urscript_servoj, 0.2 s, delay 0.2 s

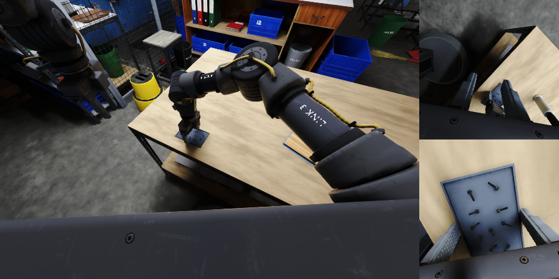R joints 93 -16 -120 64 -63 15 -67, 530 65 13, 0 0 -100, 87 -50 0, 96. L joints 136 39 -121 120 -73 29 73, 449 291 277, 0 1 -100, 100 -6 0, 40. Torso joints 664. Base. Camera 120 -3 586, 54 -3 -84, -5 -100 0
servoj([1.6195, -0.2807, -2.0995, 1.1179, -1.0951, 0.2689, -1.1653]) # right
rq_move(33) # right
servoj([2.3650, 0.6850, -2.1205, 2.1007, -1.2682, 0.5049, 1.2673]) # left
rq_move(162) # left
set_torso([0.664])
set_base([0.000, 0.000, 0.0000])

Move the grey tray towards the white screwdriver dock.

servoj([1.6164, -0.2825, -2.1010, 1.1161, -1.0942, 0.2675, -1.1648]) # right
rq_move(1) # right
set_base([0.000, 0.000, 0.0002])
